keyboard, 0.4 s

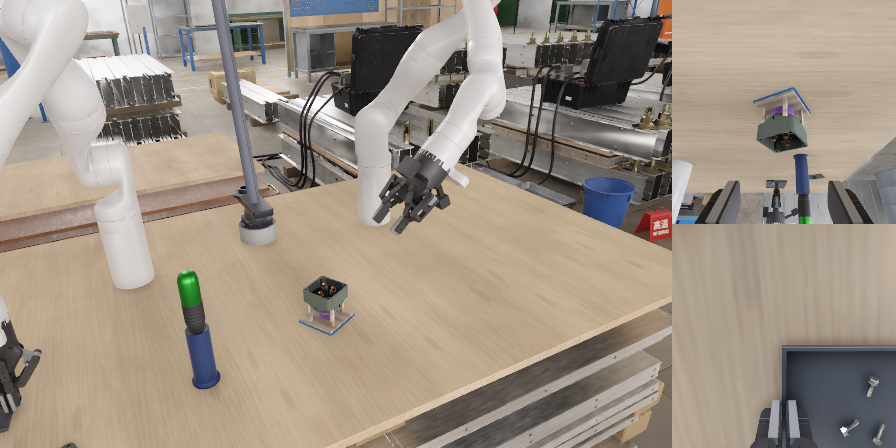R -552 577 605, -1 100 -1, -93 -2 -36, 3. L 93 417 894, -63 71 -32, 45 0 -89, 60. Camera 605, -1 43 90, 100 3 0

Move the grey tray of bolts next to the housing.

R> d50 w42 q10 x2
